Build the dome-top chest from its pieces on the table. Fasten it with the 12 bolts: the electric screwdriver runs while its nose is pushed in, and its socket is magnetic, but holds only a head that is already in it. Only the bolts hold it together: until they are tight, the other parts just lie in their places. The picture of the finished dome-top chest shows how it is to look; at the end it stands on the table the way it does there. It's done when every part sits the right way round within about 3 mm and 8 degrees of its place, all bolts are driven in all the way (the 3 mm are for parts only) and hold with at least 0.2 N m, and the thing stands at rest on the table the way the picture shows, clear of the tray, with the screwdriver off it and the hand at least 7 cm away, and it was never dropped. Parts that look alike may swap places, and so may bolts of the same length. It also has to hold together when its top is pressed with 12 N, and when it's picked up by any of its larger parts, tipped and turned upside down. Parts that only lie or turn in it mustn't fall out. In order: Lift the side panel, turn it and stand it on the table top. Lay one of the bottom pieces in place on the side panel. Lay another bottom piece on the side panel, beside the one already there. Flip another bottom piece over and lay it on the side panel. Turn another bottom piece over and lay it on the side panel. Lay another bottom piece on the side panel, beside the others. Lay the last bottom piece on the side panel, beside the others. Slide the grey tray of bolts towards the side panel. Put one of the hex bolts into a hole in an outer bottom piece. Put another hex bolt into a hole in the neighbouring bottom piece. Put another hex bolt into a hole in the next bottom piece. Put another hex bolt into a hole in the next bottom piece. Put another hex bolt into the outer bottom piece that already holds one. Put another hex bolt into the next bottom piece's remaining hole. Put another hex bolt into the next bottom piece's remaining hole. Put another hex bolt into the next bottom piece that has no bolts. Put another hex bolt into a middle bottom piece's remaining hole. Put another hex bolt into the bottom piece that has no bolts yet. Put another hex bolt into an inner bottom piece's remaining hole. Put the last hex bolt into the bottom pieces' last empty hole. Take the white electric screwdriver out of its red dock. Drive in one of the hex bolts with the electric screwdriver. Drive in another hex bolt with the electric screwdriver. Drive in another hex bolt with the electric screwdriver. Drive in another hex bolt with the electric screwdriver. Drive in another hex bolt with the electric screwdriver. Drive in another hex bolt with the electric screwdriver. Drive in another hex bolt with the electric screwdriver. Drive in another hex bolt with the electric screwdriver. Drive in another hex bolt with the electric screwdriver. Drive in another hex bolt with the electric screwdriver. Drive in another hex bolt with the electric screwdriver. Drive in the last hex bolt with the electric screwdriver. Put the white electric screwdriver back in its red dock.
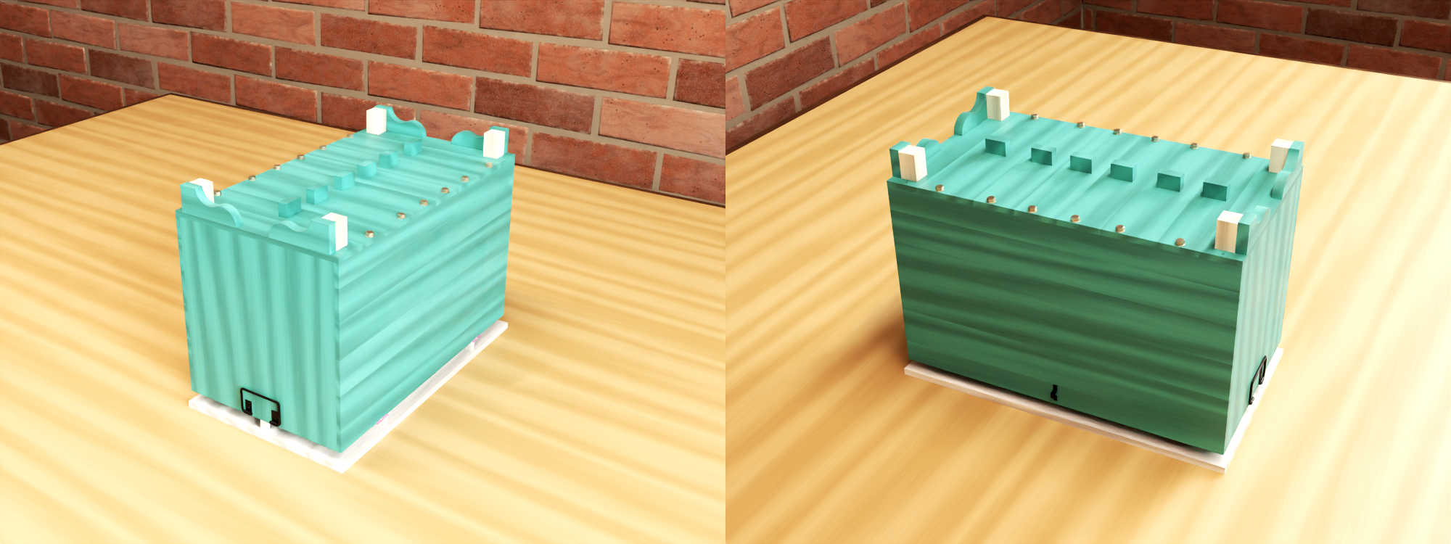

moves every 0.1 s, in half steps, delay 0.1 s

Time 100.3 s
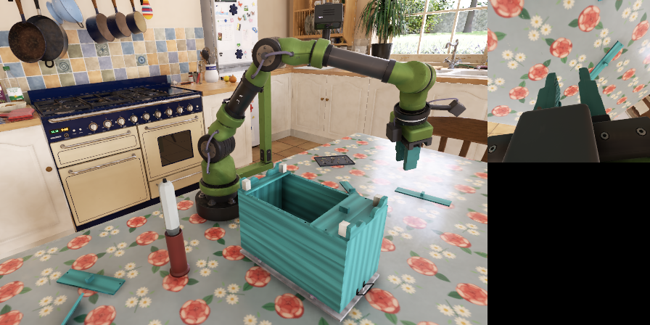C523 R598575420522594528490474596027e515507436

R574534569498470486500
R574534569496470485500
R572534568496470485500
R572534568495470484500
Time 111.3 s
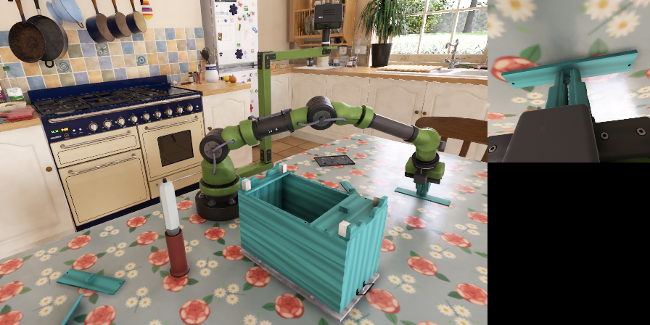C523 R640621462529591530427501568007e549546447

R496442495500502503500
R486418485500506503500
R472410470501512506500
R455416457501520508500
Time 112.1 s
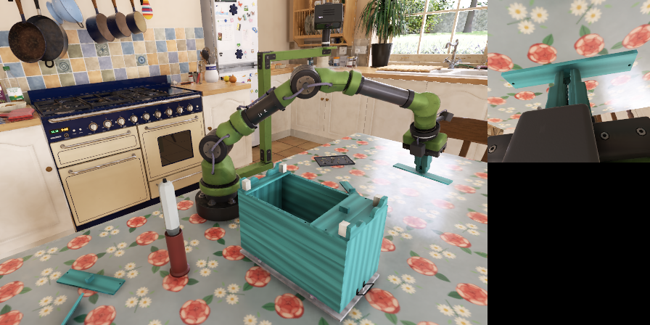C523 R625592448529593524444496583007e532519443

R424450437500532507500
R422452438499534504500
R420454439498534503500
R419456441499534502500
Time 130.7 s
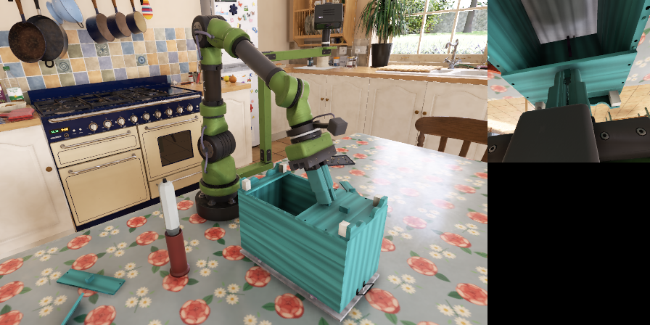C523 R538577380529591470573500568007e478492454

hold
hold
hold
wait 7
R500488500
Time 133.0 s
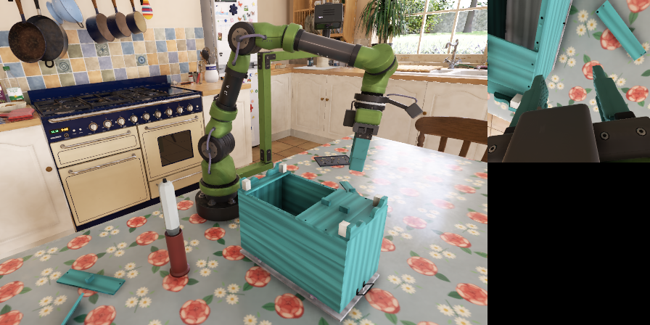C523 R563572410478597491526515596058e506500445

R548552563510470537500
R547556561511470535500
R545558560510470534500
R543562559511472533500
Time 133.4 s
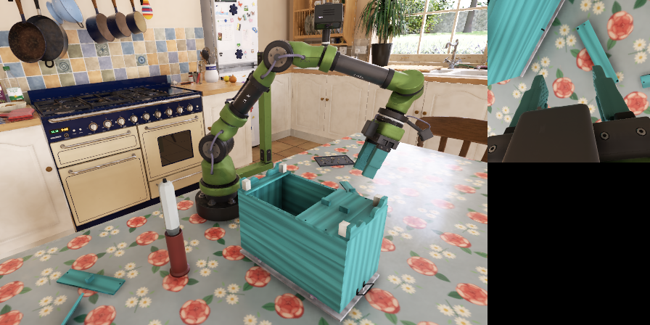C523 R572582422457590490503512599058e521509444

R543568556509472531500
R536574549509474529500
R529578541508476526500
R518570526505482521500
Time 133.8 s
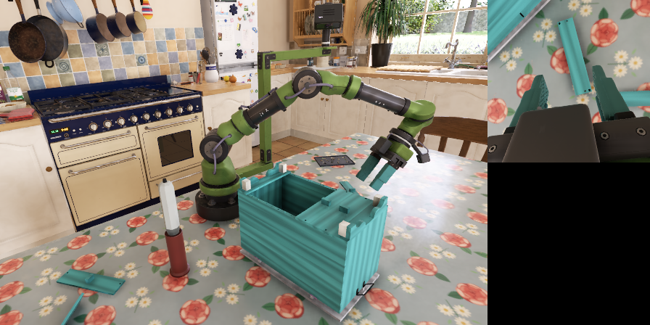C523 R580597433440579485481504598058e539526449

R507556510504490515500
R502534501501496508500
R500514500500498503500
hold
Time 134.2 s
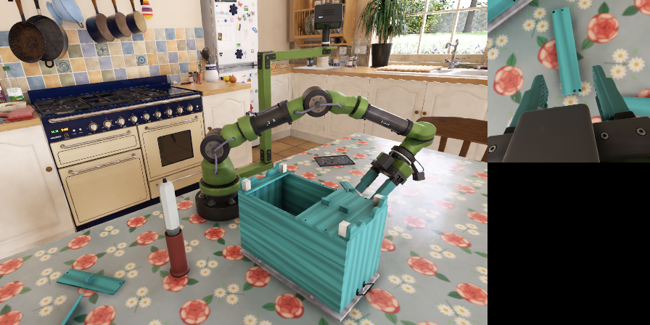C523 R582607436433572482473500596058e547540452

hold
hold
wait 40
R503512500
R507528498
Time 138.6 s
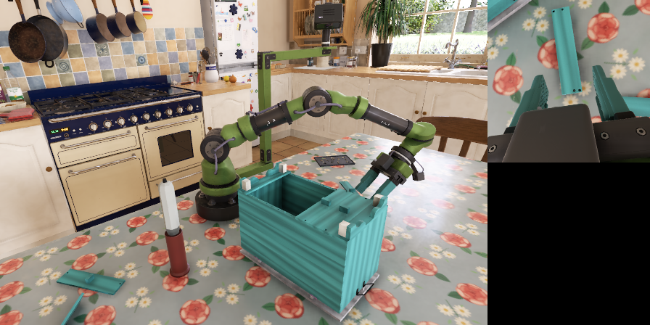C523 R582607436434573482473500596058e547540452

R507542498
R505548496
R500548497
R494540498
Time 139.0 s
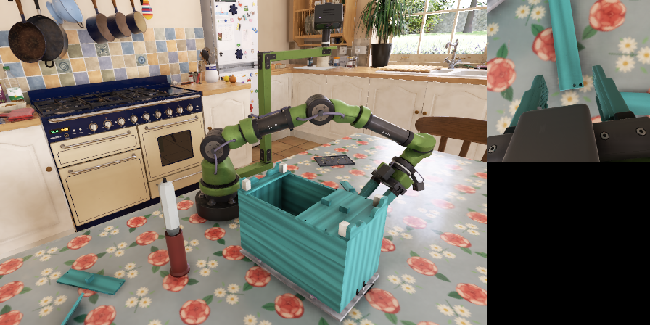C523 R583616435433572482473500596058e549545451

R494524498
R497510498
hold
R500500500500500500472
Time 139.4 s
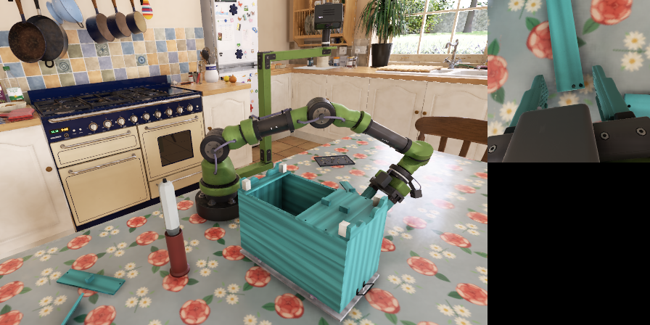C523 R582621435434572482473500596058e549547451

hold
hold
hold
hold
hold
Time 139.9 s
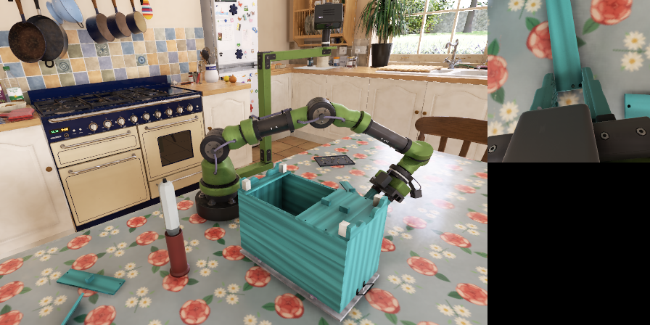C523 R582621435434572482473500596033e549547451

hold
R500500500500500500496
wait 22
R500496500
R500482500
R500468500501500498500
R504458501504496488500
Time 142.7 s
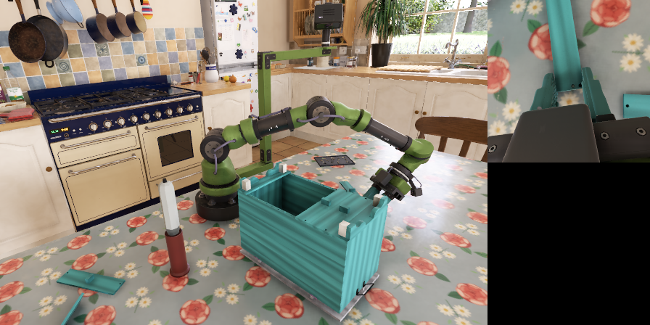C523 R582618435434573482473500596033e549546451

R510452500507492478500
R513446502509490467500
R516440502513490462500e442408475
R519436504515488456500
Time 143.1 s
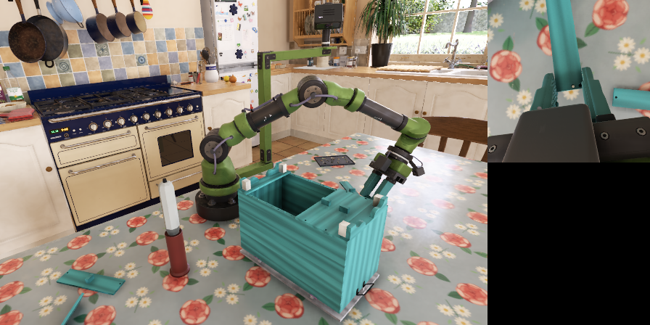C523 R584608435450585483468500595033e543532449

R524436505518486451500
R525436506521484448500
R525438503525482446500
R526442504527482446500
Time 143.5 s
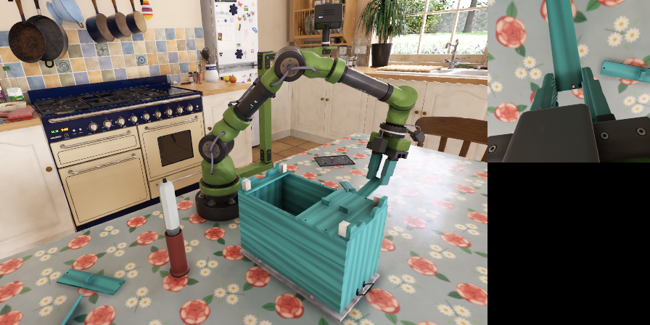C523 R589594436485599493457500590033e527513444

R526448504529482444500
R528456506530482445500
R528464506535482446500
R528474506535482449500
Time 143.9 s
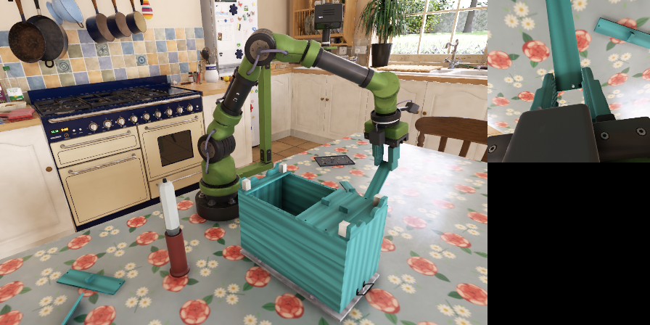C523 R595583437524596516445500584033e510503439

R526482504534482450500
R525492506536484454500e471522422
R524500505536484457500
R522508504534486460500
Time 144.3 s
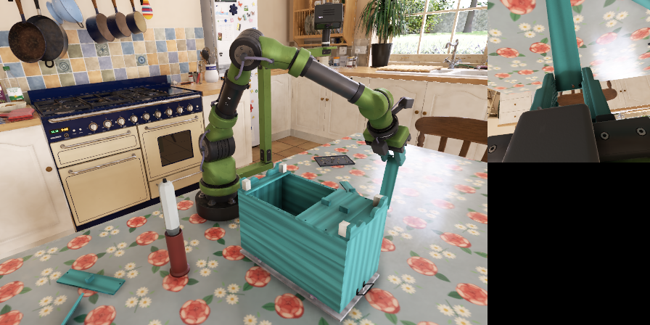C523 R600580438551575543435500576033e502504427

R519514504530488465500
R516520505527488470500
R512524504522490477500
R506530502512496487500
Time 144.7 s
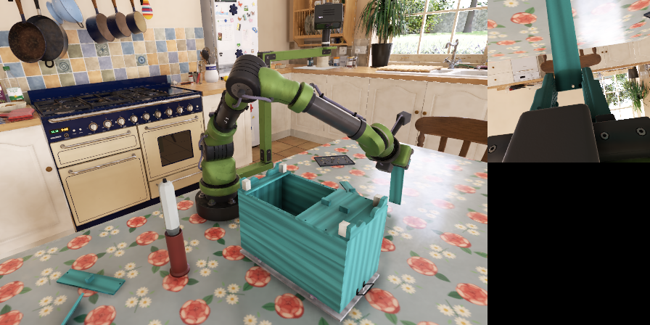C523 R604584439561550562429500570033e500517406

R500532497502498497500
R491524491495500506500
R483516483488500513500
R477516478483500517500
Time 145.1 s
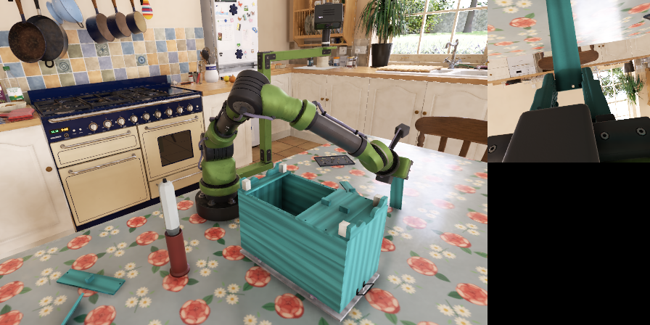C523 R603589438561548563428500569033e501524400

R473522476481500519500
R470528473479500522500
R470532473475500524500
R471536472474500526500
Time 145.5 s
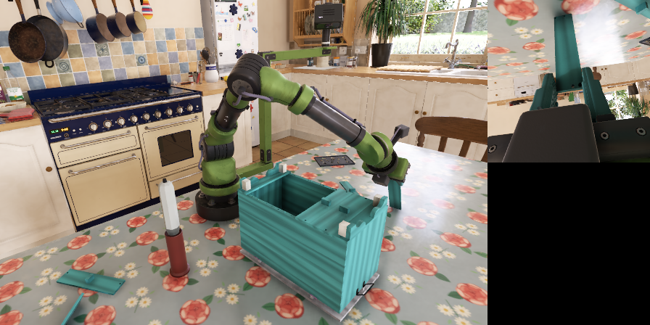C523 R598593432553564555428500569033e501516407

R471540472474498526500
R472544474473498527500
R473546476473500527500
R477546478471500526500
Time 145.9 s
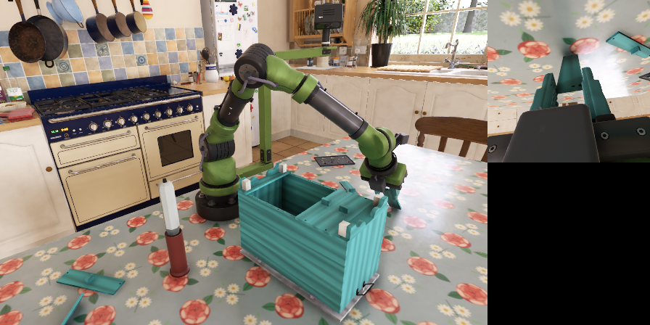C523 R592601426539582542427500569033e505512416

R478548479473500527500
R481548481473500527500
R485548484474500526500
R487546488475500524500
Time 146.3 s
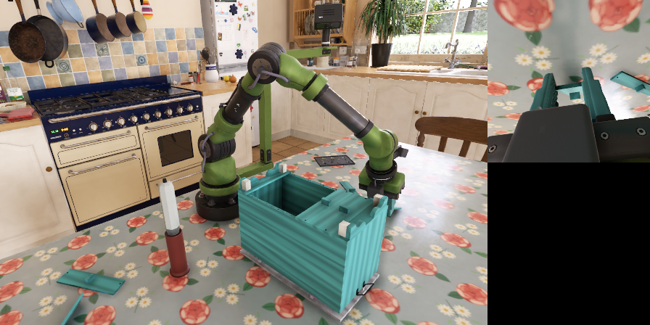C523 R587611421523594524427500569033e512511423

R490544490476500522500
R493542492477500521500
R495536494479500519500
R498532496483500517500
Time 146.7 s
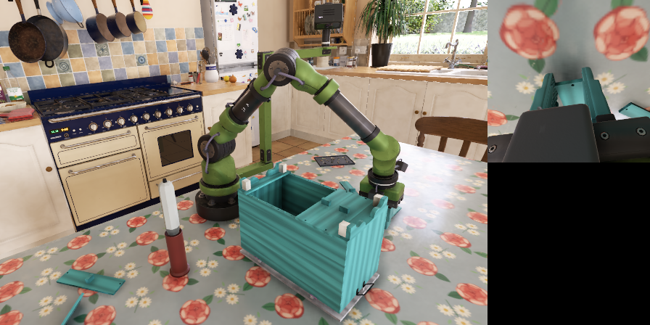C523 R585620420508599508427500569033e521514429

R498526499486500512500
R498514499492500507500
hold
hold
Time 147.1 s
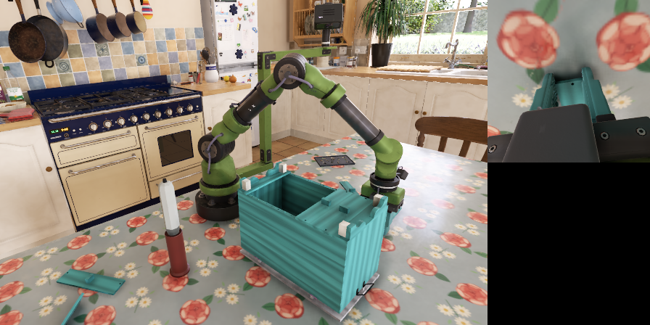C523 R585624419501600500427500569033e527517433

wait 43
R500502500498500499515
R500502500498500499513
R500502500500500500500
hold
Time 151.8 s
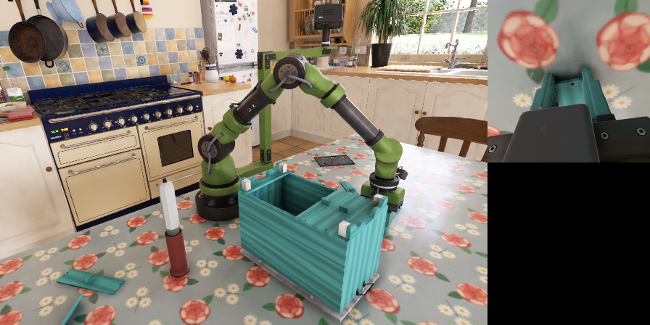C523 R585624419501600500427501569046e527517434

hold
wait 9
R499496502
R500480500e488492496
R504456501500496500480
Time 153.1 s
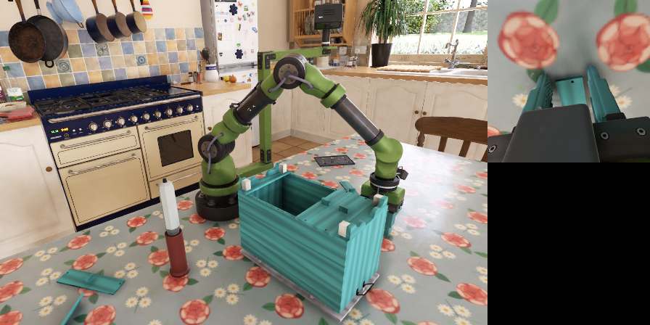C523 R585623419500600500427500569046e527517434

R506432505500486500500
R509422511498474499500
R514430515498458499500
R519448519498444499500
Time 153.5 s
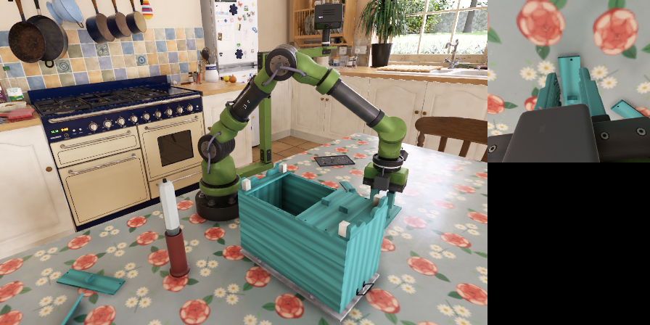C523 R587609421501600499418501558026e522512435

R520462520498438499500
R520474520497438500500
R522480521499438502500
R522486524499436502500
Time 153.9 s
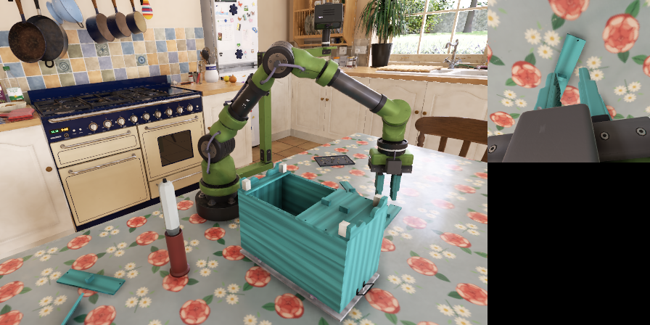C523 R591602425502600498401502516026e520510436

R522492521500436500500
R522498521500436500500
R520502520500436500500
R517510520500438500500
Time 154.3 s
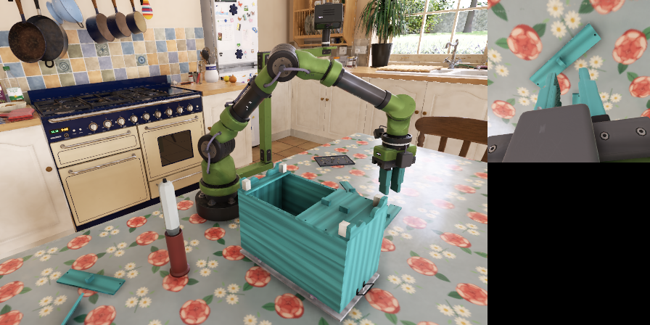C523 R596600430502600499407502463026e523513435

R514524515500440500500
R512538514500444503500e520526480
R507542508502460504500
R502538501500476503500
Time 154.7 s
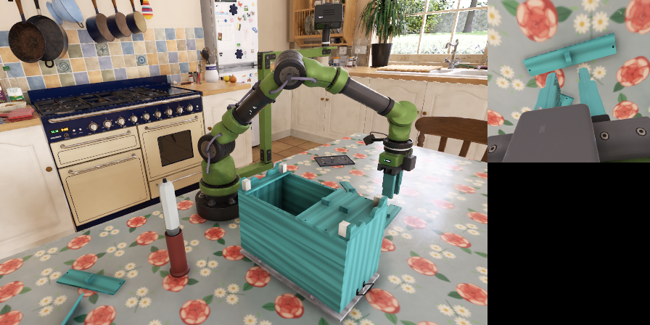C523 R598606433501600500426501432026e526516433

R500522500
hold
hold
hold
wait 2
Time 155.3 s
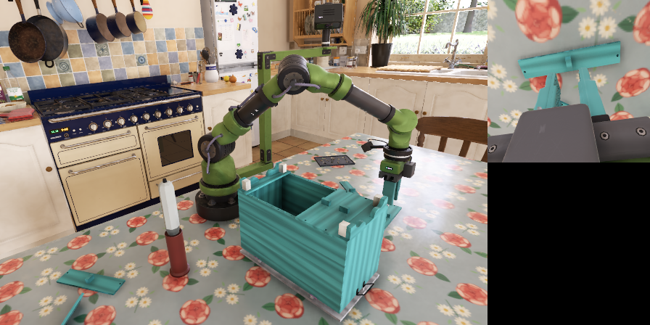C523 R598610433500600500431500428026e528519431

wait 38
R500510500
R498524499
R498538499502498501500
R500546500
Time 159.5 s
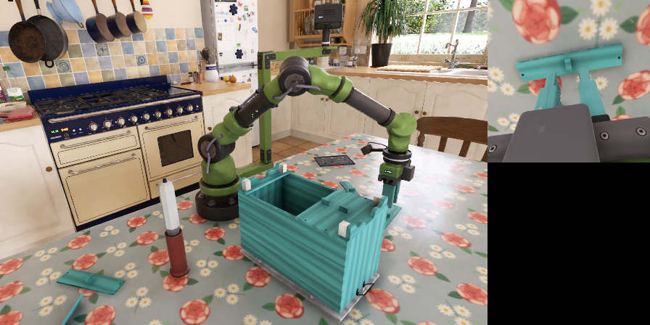C523 R598613433500600500431500428026e528520431

R500544500
R500538500
R501524498
R500510500
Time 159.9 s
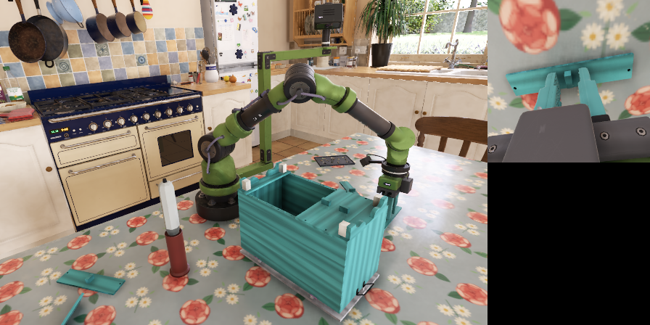C523 R598622433500600500432500427026e531524430

hold
R500500500500500500474
hold
hold
hold
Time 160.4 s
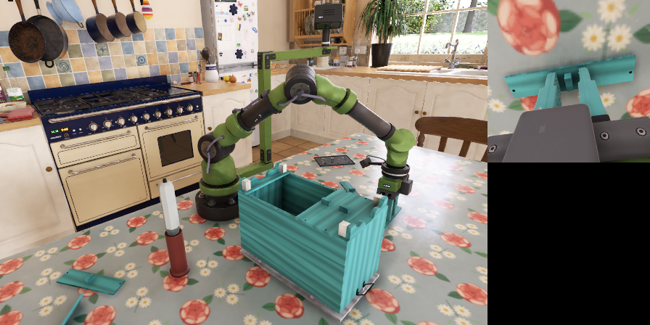C523 R598623433500600500432500427026e532524430

hold
hold
hold
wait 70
R500486500
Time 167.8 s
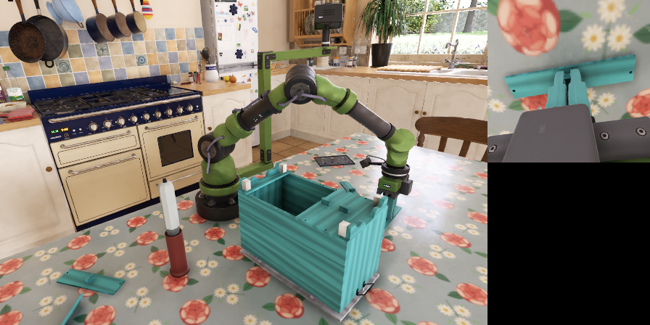C523 R598623433500600500432500427007e532524430

R499466502
R494442498500508500500
R486424492500520500500
R476418485500536500500
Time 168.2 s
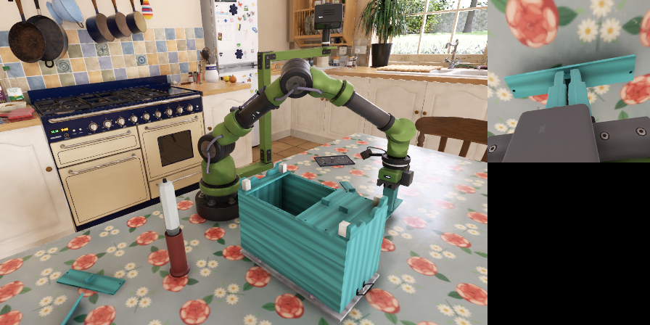C523 R597614433500600500429500430007e529521431

R467424481499550502500
R461432476499558502500
R457440474497560500500
R457446474497562500500
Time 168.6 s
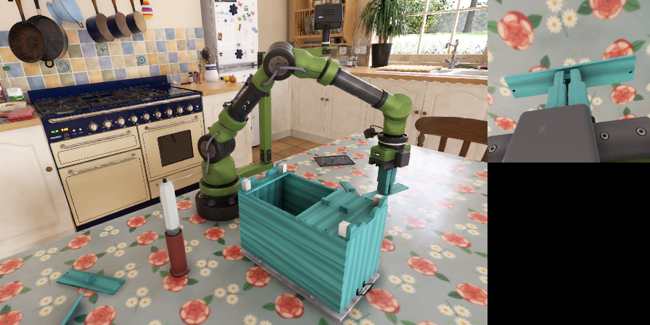C523 R590598428500600500408500461007e520511434

R456450475499562502500
R456450475498562499500
R456450475498562499500
R456454473498564499500
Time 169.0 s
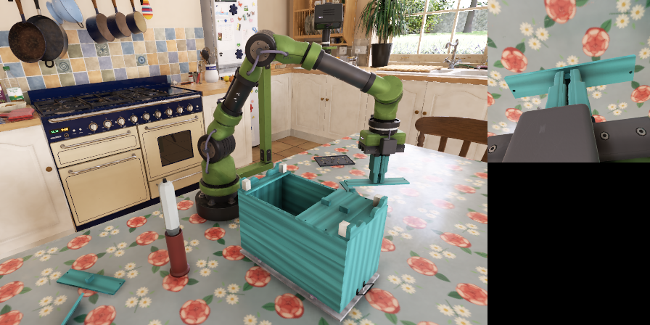C523 R581587423501600498400501506007e510503438

R454456471498564499500
R453456473498562496500
R452456475498562496500
R451458472500562497500
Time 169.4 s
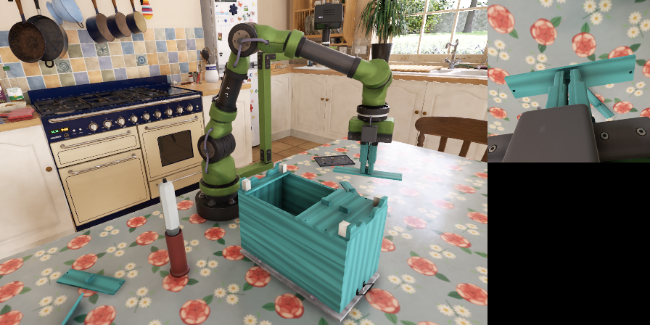C523 R571577416502600497414503551007e501498443

R451462469500562497500
R451464469500564497500
R451468469500564497500
R449474465500564497500
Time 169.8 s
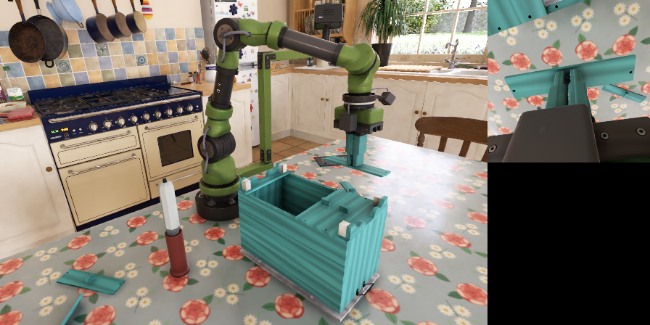C523 R560569410503600496447505585007e493495447

R447478464500562497500
R447484464501562498500
R447490461503564500500
R448494459503564500500
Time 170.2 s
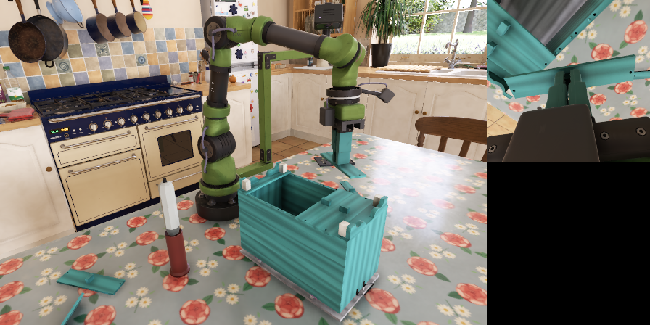C523 R549565402503600495492505600007e487493449

R448498459501564498500
R450502461501564498500
R450506461503564500500
R454516464503562500500
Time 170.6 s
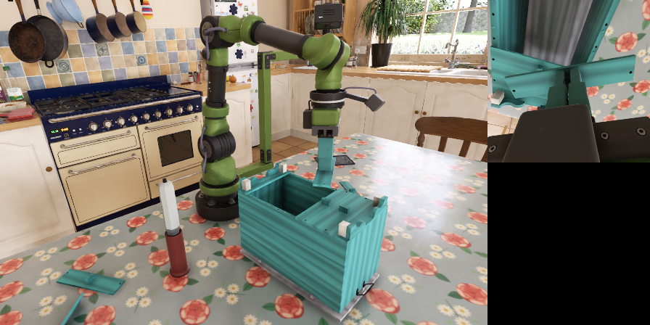C523 R538565393502600496539503592007e484493450

R460530470503558500500
R474540481504546501500
R489544492504528501500
R498532499502514501500
